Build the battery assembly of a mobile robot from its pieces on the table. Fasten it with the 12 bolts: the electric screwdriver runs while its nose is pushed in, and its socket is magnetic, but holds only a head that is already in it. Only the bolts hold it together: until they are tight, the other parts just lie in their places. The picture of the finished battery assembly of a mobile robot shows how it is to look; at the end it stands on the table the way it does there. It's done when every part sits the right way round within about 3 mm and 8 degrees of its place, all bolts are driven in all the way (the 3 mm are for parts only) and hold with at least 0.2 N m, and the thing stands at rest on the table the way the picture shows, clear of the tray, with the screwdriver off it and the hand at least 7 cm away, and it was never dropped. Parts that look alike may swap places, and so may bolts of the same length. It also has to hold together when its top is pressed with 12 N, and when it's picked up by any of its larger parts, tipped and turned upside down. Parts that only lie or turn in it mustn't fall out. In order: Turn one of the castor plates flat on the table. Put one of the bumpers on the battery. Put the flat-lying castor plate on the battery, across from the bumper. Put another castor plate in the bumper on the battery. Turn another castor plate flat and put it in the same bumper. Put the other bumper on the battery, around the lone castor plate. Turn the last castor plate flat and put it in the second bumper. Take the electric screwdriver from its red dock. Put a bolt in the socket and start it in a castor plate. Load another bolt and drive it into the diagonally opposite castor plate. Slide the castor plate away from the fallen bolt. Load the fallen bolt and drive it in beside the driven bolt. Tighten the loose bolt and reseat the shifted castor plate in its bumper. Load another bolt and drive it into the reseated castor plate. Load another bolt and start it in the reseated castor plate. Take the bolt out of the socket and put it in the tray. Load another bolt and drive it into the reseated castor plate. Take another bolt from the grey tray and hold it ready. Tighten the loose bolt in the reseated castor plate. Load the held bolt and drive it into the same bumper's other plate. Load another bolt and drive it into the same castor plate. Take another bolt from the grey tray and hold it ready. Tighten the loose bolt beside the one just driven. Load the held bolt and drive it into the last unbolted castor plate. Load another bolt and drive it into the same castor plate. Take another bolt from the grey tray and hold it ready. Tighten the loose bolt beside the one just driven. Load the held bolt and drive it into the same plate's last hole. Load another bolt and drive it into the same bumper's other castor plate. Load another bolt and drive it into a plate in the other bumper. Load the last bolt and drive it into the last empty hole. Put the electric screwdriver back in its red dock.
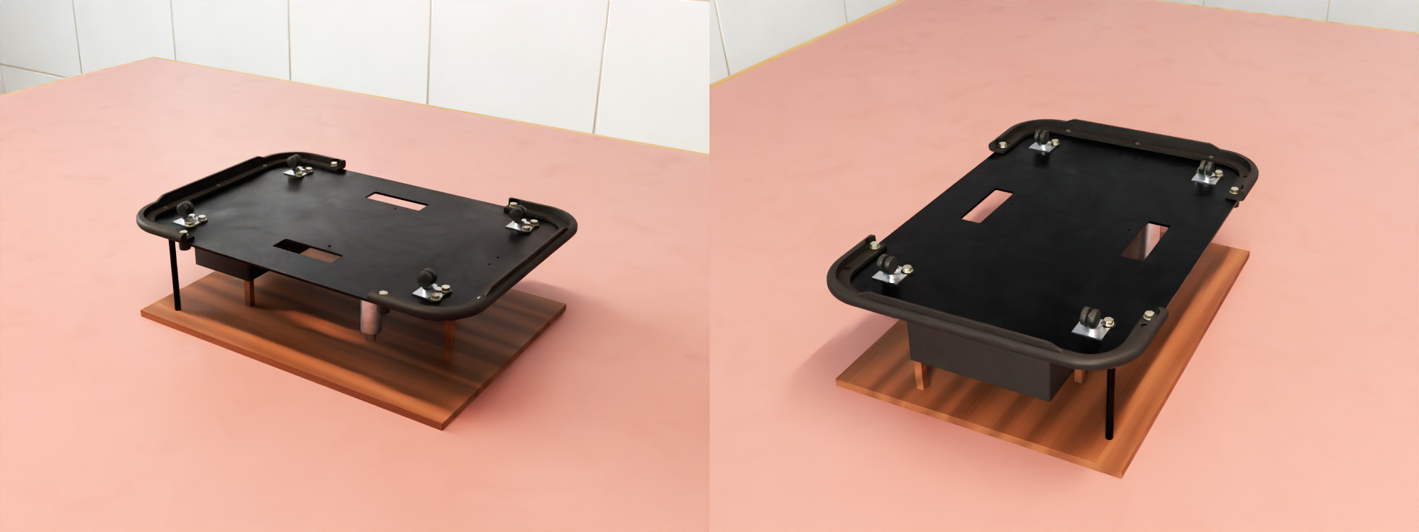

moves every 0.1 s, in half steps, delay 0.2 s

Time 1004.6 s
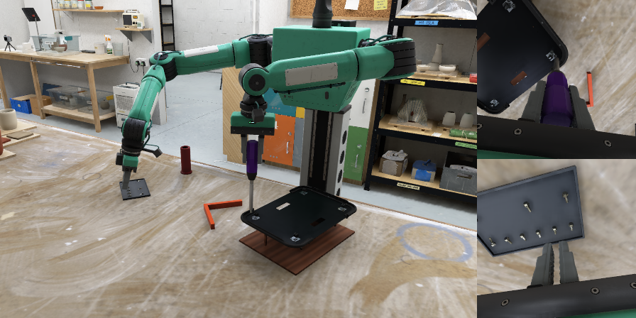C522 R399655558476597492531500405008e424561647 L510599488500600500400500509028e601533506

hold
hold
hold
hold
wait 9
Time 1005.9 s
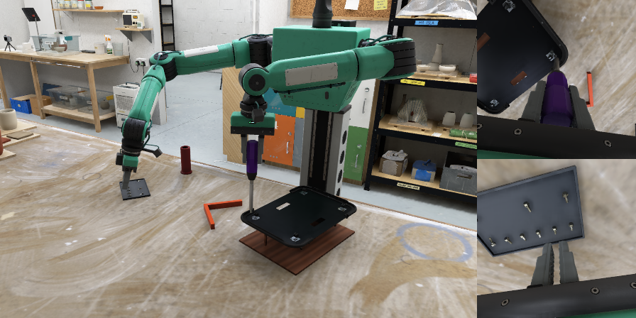C522 R399655558476597492531500405008e424561647 L510599488500600500400500509028e601533506

hold
hold
hold
hold
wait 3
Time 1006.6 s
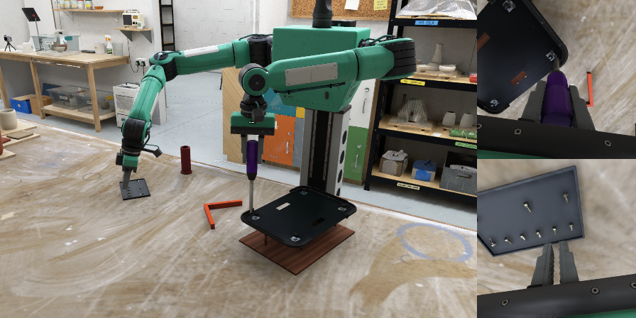C522 R399655558476597492531500405008e424561647 L510599488500600500400500509028e601533506

hold
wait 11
R503500502 L504500501
R503504502 L504504501
R504508501500502500500 L504508501
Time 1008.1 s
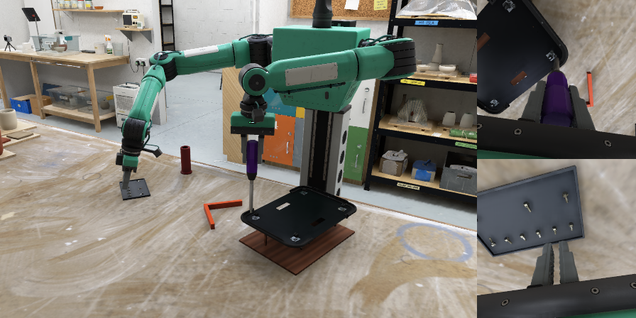C522 R399655558476597492531500405008e424561647 L510599488500600500400500509028e601533506

R506512499 L504508501
R504516501 L504508501
R505516504 L505506504500500500500
R504510505500502500500 L503504502
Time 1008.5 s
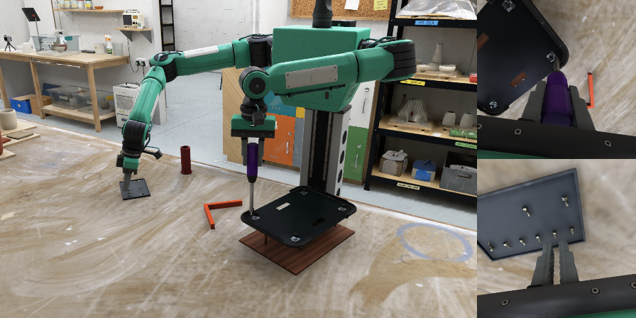C522 R399657558476597492530500405008e424562646 L510601488500600500400500509028e601534506

R503506502
R503502502 L504498501
R504500501 L504498501
L506498499
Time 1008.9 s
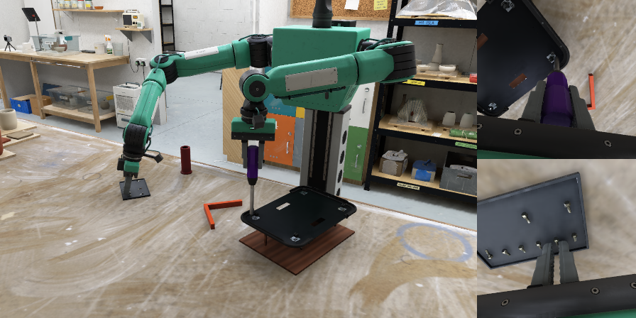C522 R399660559476597492529500404008e425564645 L510603488500600500400500509028e601535506

R502498501500500500497
L503498502
R503498500500500500497 L501498506
L500498503
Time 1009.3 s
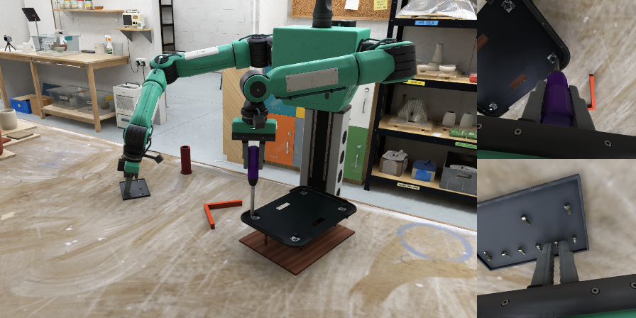C522 R399661559476597493529500404003e425564645 L511603488500600500400500509028e602535506

L503498500
R502498501499500502506
hold
L502496504
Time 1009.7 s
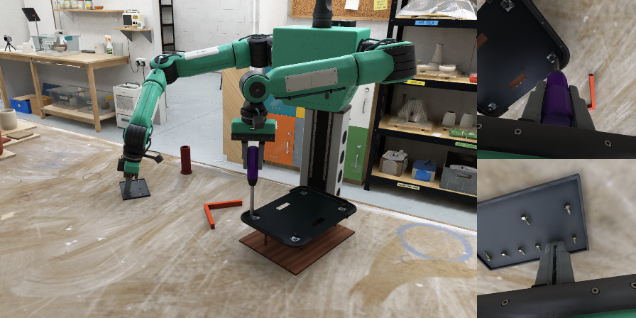C522 R400661559476597493529500404001e425564645 L510604488500600500400500509028e601535506

L502496507
L502496504
L504498498
hold
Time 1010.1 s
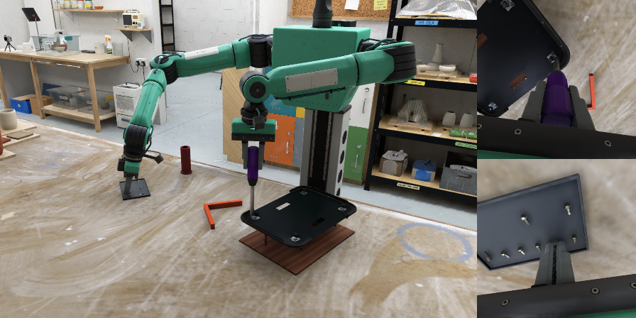C522 R400661558475597492529500404002e425564645 L510604488500600500400500509028e602535506

hold
L503498500
hold
hold
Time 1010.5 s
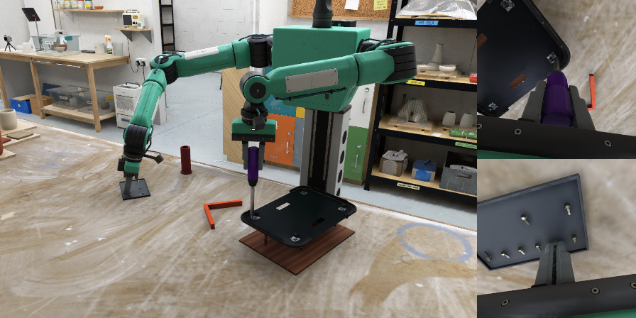C522 R399661558475597492529500404002e425564645 L511604488500600500400500509028e602536506

L503496502
hold
hold
hold
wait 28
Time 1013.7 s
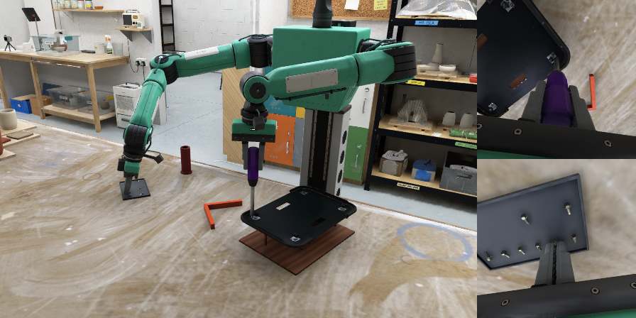C522 R399661559475597492529500404002e425564645 L511604488500600500400500509028e602536506

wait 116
R503496502
R503494500 L502498501
R503486500
R506476499 L503500500
R510468500501502496500
R522464497502504491500
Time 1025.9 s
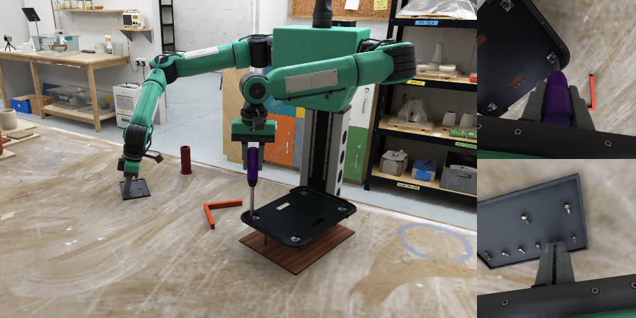C522 R400660558475597492529500404002e425564645 L510604488500600500400500509028e601536506

R539464491502508487500
R558468486504512481500
R575470479507516473500
R591474471507520468500
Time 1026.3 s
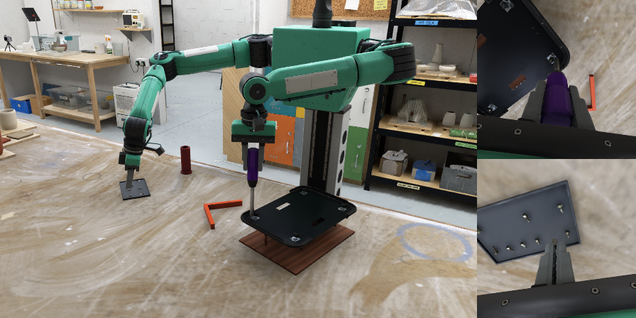C522 R404653557481598494526499403002e424561646 L510605488500600500400500509028e601536506

R602478466506522462500
R608478465504524458500e513512460
R611478465502526457500 L503496502
R612480466499526457500
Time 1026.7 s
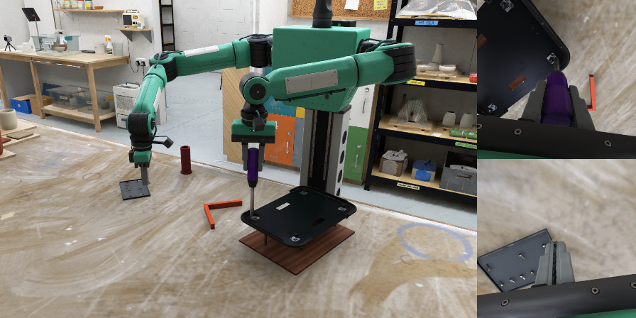C522 R422648551504600499511499401002e426562640 L510605488500600500400500509028e601536506

R617482467498524456500
R613478462495524456500
R614476457494524458500
R611476455491526458500e512532487
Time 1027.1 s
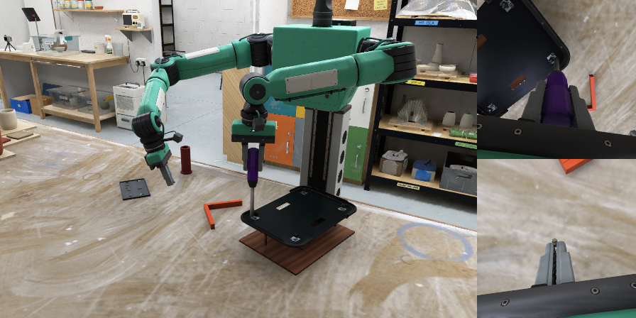C522 R447644544535594496492499400002e428566636 L510605488500600500400500509028e601536506

R608476455490526460500
R606476454488526459500
R602476456485524459500
R597474457485524464500
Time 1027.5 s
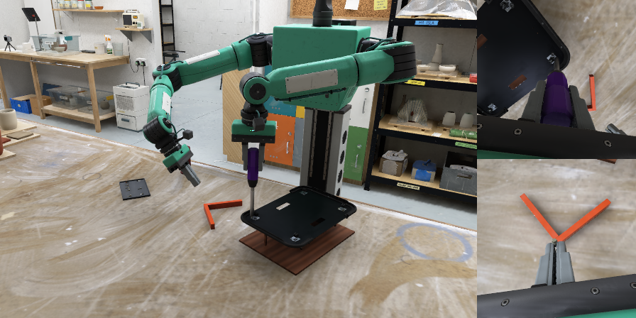C522 R470639534560578482473499404002e430572634 L510605488500600500400500509028e601535506

R590474459484522468500
R571478468487518473500e516536495
R551484478490514480500
R532490487492510487500
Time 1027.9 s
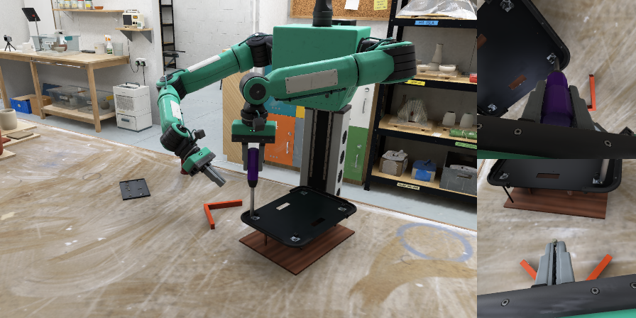C522 R491634524574556464457499410002e433582634 L510605488500600500400500509028e601535506

R519496494496506492500
R508498499
R504498501
hold
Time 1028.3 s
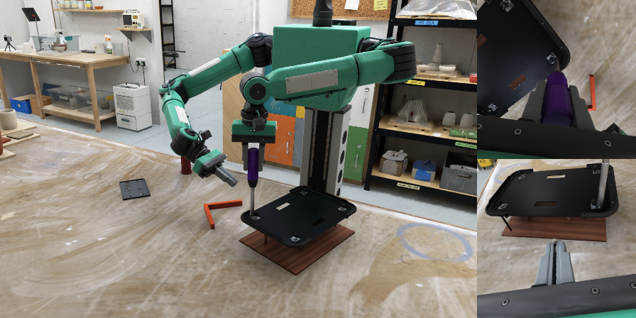C522 R499632521577546456450500414002e435587634 L511605488500600500400500509028e601535506

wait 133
L503498502
L500500503
L500502503
L502502501
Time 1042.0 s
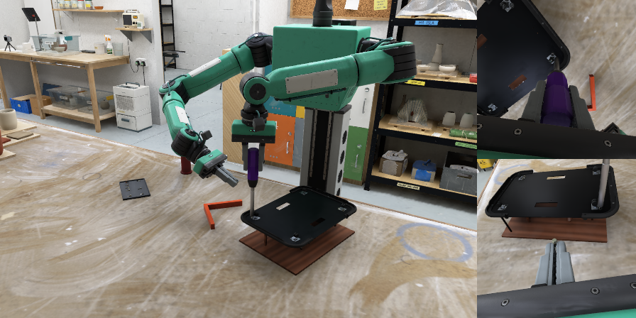C522 R499632521577546455450500414002e435587634 L511605488500600500400500509028e601535506

L502504501
L500508500
L502510501
L504508501
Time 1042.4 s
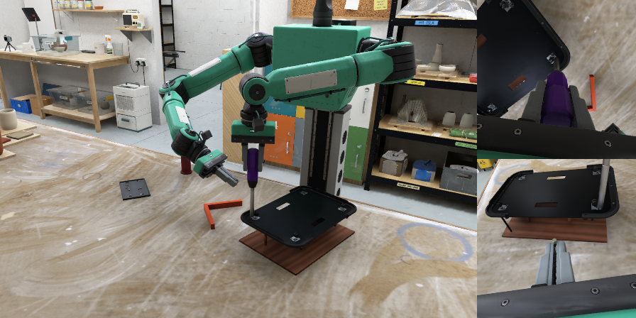C522 R499632521577546455450500414002e435587634 L510605488500600500400500509028e601536506

hold
L503506502
L500508503
L500508500
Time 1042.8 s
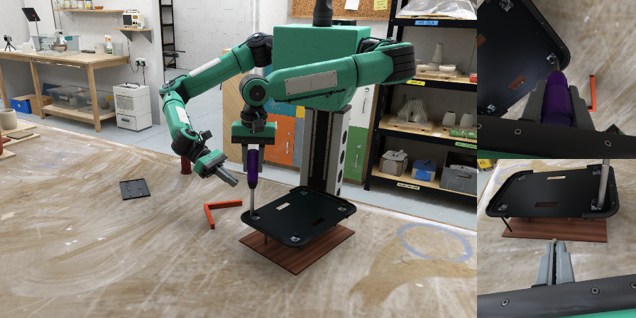C522 R499632521577546455450500414002e435587634 L510606488500600500400500509028e601536506

L501506498
L506506499
hold
L503504502
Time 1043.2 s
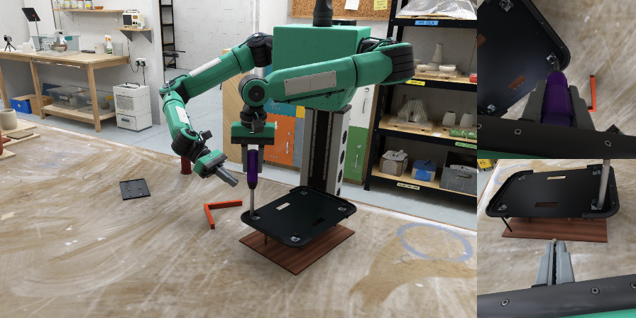C522 R499632521577546455450500414002e435587634 L510606488501600500400501509028e600536506

L502506504
hold
hold
L502504501
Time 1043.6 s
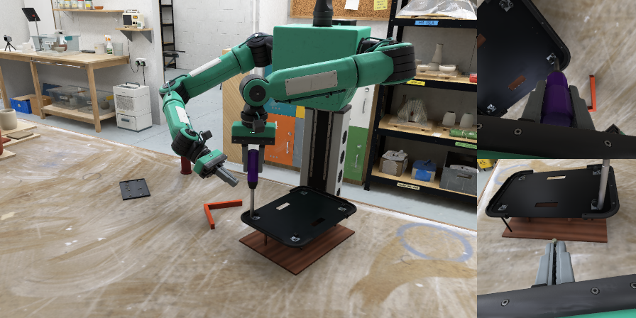C522 R499632521577546455450500414002e435587634 L510606488500600499400500509028e601536506

hold
hold
hold
hold
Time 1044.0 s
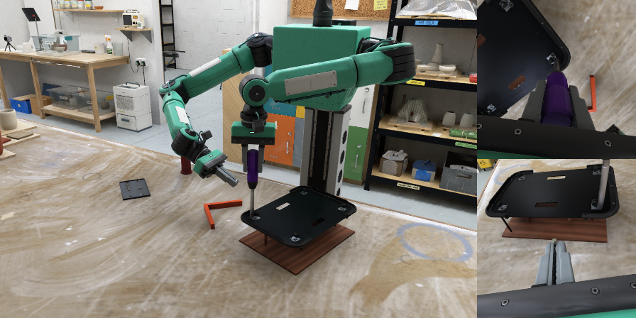C522 R499632521577546455450500414002e435587634 L510606488500600499400500509028e601536506

hold
hold
L503502502
L503498502
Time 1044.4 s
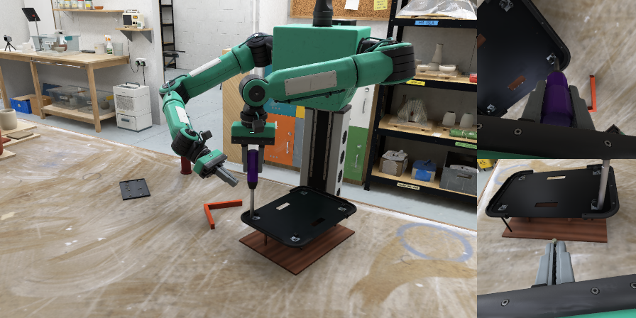C522 R499632521577546455450500414002e435587634 L510606488500600499400500509028e601536506

L503496502
hold
hold
hold
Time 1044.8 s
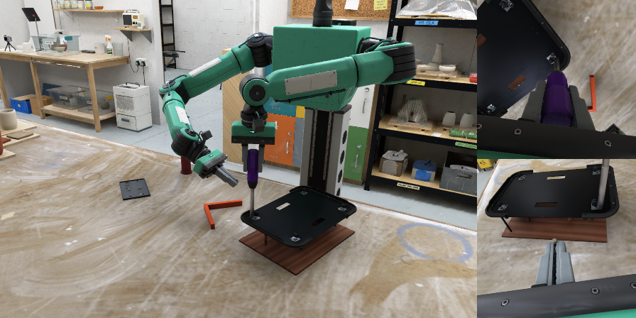C522 R499632521577546455450500414002e435587634 L510606488500600499400500509028e601536506

hold
hold
hold
hold
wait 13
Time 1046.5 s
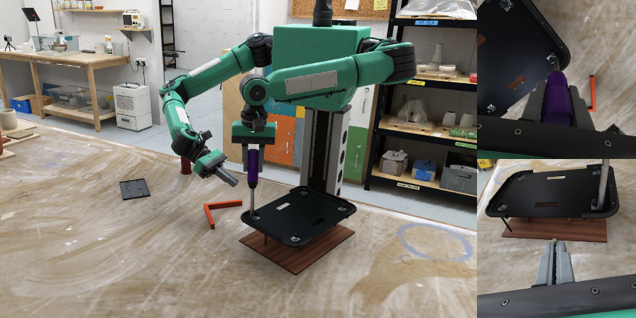C522 R499632521577546455450500414002e435587634 L510606488500600499400500509028e601536506

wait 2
L503494502
L503490502
L503486502
L503482502
L502482501
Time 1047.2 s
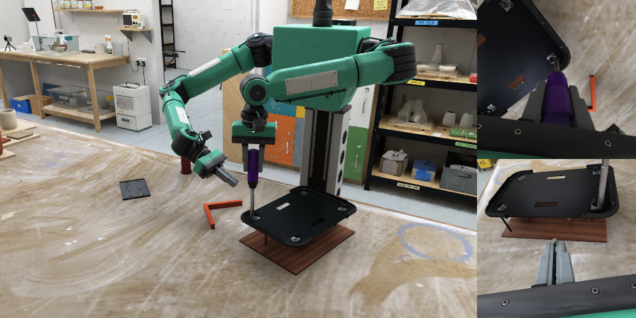C522 R499632521577546455450500414002e435587634 L511606488500600499400500509028e602536506

L503486500
L501486498
L500486500
L500486503
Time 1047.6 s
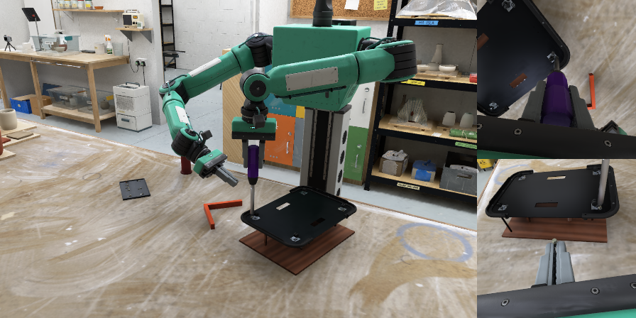C522 R499632521577546455450500414002e435587634 L511603488500600500400500509028e602535506

L503486502
L506484502
L503484502
L503486502
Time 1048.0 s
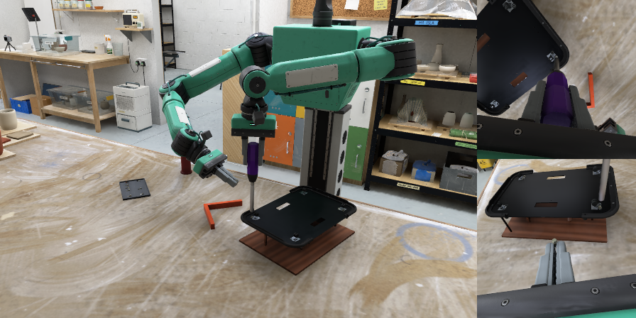C522 R499632521577546455450500414002e435587634 L510600488500600500400500509028e602533506

L502486501
L502484501
L502486501
hold
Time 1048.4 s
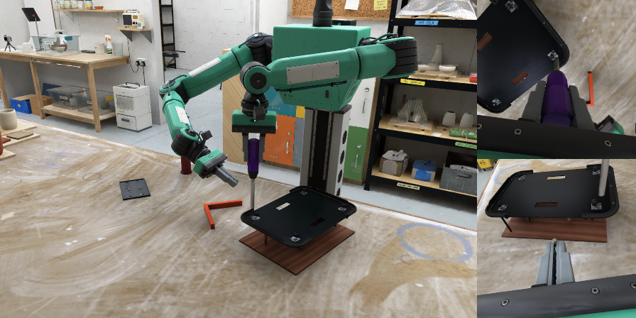C522 R499632521577546455450500414002e435587634 L511598488500600500400500509028e602532506

hold
L502496501
hold
hold
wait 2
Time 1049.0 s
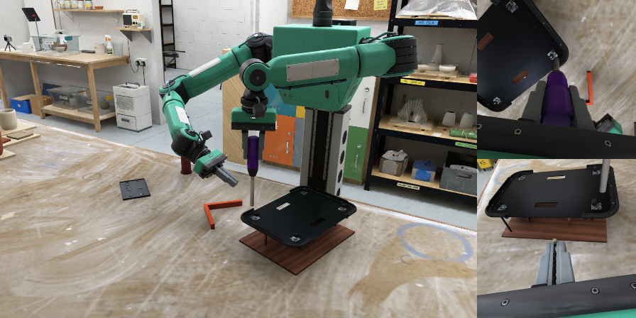C522 R499632521577546455450500414002e435587634 L510596488500600500400500509028e602532506

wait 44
L503496502
L502496507
L500494513500498500500
L495490526500496500500
L491486538500494500500
L487480548500492500500
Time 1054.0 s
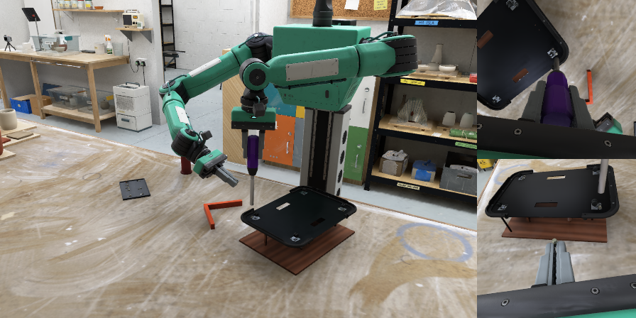C522 R499632521577546455450500414002e435587634 L510596489500600500400500508028e602531506

L484476558500490500500
L479472569500488500500
L475472578500486500500
L477474578500486500500e471478516
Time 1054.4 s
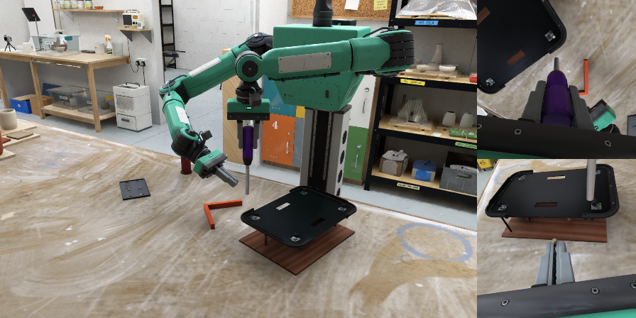C522 R499632521577546455450500414002e435587634 L506592501500600500400500501028e600529507

L483476567500488500500
L487480555500490500500
L489484542502492501500
L493490527
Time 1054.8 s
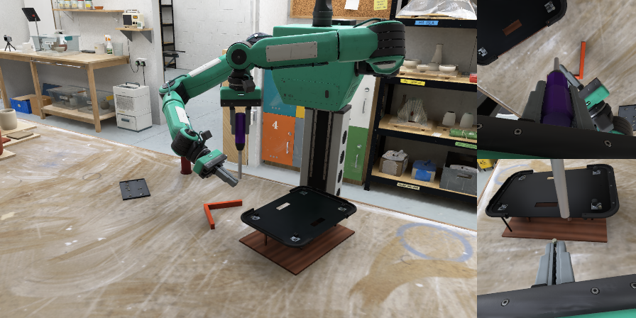C522 R499632521577546455450500414002e435587634 L501588516500600499400500491028e594524510

L498494516500498500500
L501496508500498500500
hold
hold
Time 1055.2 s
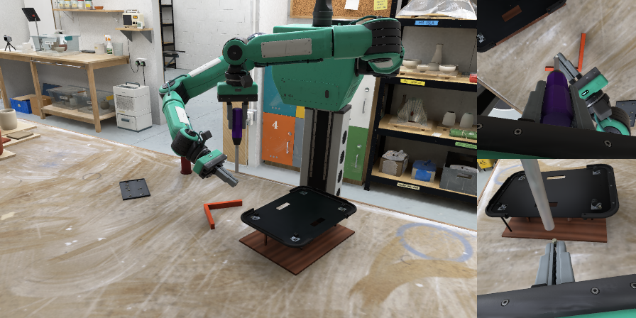C522 R499632521577546455450500414002e435587634 L499586521500600500401500488028e592522512

L504496501
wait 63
L502498501
L502502501
L503508500
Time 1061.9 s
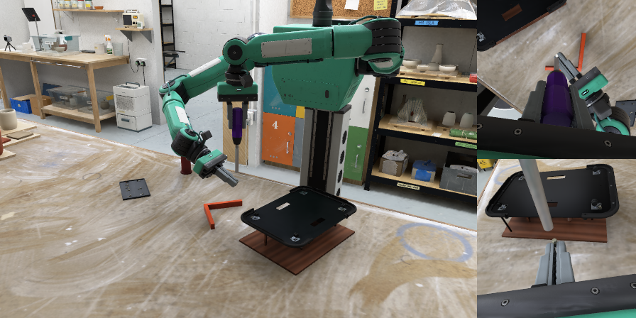C522 R499632521577546455450500414002e435587634 L499586521500600500401500488028e592522512

L504514498
L504516498
L503514500
L503510502
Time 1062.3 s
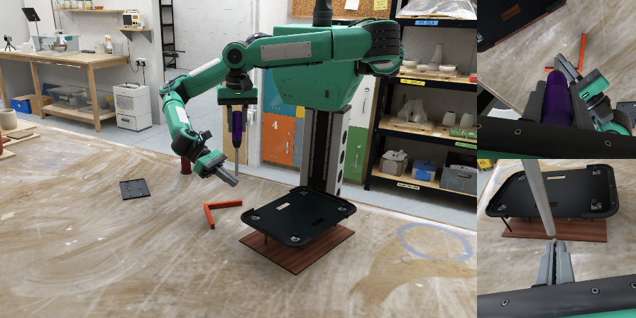C522 R499632521577546455450500414002e435587634 L499589521500600500401500488028e592523512

R502496501 L503504502
L503500500
L503500500
hold
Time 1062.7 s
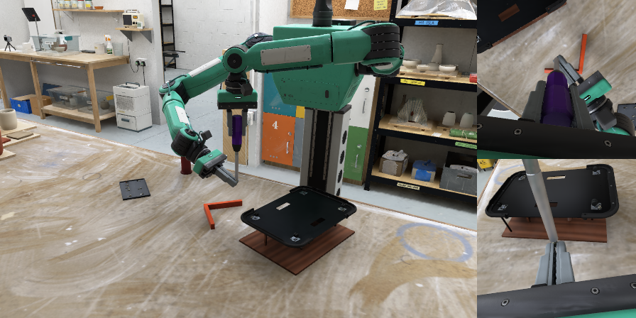C522 R499632521577546455450500414002e435587634 L499592521500600500401500488028e591525511

L506498502500498500500
L505498504500496500500
L500498503500492500500
L499498502500492500500
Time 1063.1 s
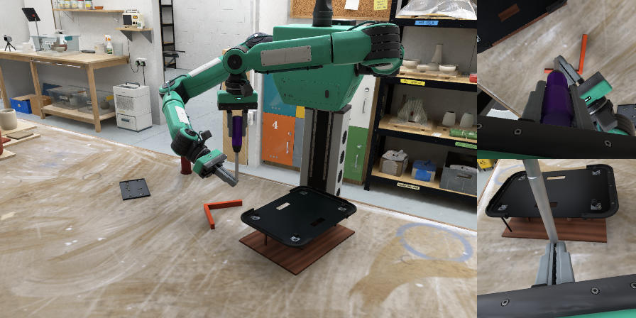C522 R499632521577546455450500414002e435587634 L499592521500600500401500487028e592525511

L501498498500494500500
L504500498499498502500
L507500500499504502500
L505498504499514502500
